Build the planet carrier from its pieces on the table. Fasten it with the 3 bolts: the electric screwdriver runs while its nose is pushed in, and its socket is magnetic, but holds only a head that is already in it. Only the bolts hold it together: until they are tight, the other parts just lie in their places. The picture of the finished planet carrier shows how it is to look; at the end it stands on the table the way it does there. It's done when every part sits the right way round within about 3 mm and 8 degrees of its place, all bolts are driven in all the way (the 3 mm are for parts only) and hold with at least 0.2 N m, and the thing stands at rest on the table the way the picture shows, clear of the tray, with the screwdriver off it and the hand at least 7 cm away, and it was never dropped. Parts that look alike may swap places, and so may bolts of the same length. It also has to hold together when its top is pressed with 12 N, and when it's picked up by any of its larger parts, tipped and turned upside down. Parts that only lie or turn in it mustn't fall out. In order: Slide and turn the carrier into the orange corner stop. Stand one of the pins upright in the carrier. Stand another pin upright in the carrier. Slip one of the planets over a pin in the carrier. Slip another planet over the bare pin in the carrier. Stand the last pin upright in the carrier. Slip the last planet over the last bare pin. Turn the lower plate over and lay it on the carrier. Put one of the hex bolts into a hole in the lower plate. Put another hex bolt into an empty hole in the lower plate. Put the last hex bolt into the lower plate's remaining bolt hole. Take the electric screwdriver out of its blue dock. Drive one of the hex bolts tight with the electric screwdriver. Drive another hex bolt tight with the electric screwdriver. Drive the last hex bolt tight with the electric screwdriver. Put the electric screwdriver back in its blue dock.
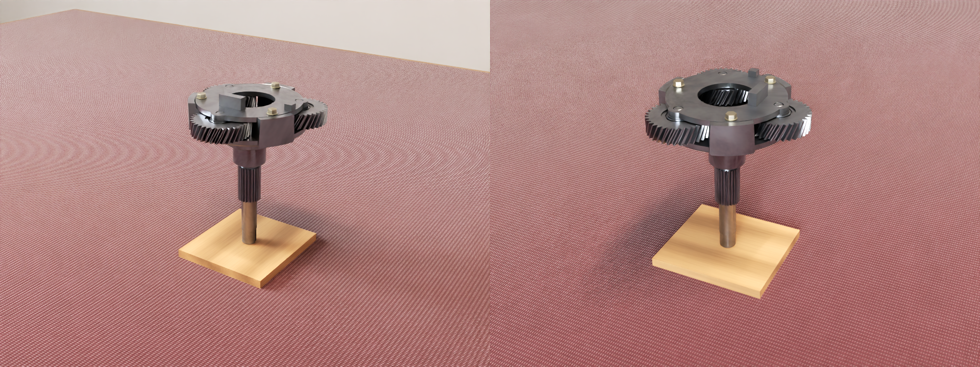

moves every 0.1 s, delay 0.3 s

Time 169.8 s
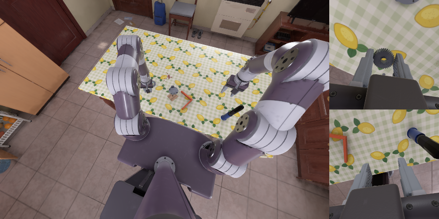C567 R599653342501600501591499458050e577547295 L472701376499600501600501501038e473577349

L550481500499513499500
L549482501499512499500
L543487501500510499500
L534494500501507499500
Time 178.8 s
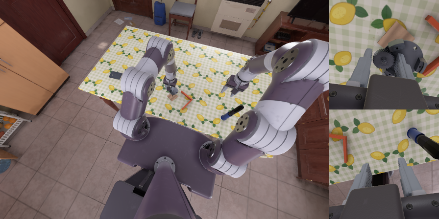C567 R599653342501600501591500458050e577547295 L512697377500600501594500467043e497579345

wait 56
L500499499
L500496499
L499491499
L491488501
L482488503500499500504
L469492507500497500500
L458497510500496500503
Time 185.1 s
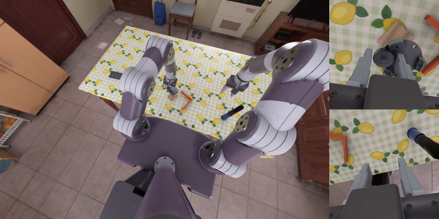C567 R599653342501600501591500458050e577547295 L511695377500600501594500466043e495576344

L451501511499495500500
L448502512500494500503
L447502512500493500500
L448502512500493501504
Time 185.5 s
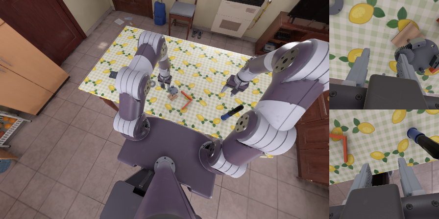C567 R599653342501600501591500458050e577547295 L497692380501600501596500471050e485574347

L448503512500493501500
L448505513501493501500
L448509513501492501500
L449511513500492501500
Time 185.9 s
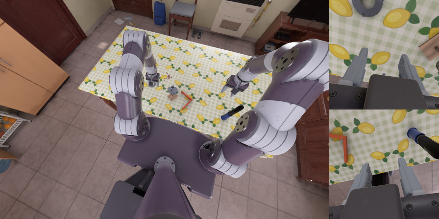C567 R599653342501600501591500458050e577547295 L475693386501600501598499480057e470576350

L449513512500493501500
L450515511501493501504
L451516512501493501500
L451517512500493501497
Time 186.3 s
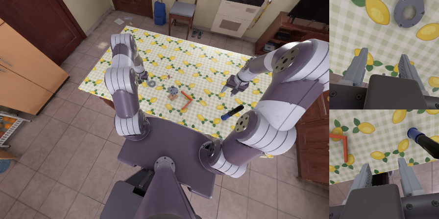C567 R599653342501600502591500458050e577547295 L452698391501600500600499491057e456583353

L450517512501493501500
L451518512501494501500
L456517510501495501500
L464516507501496501500
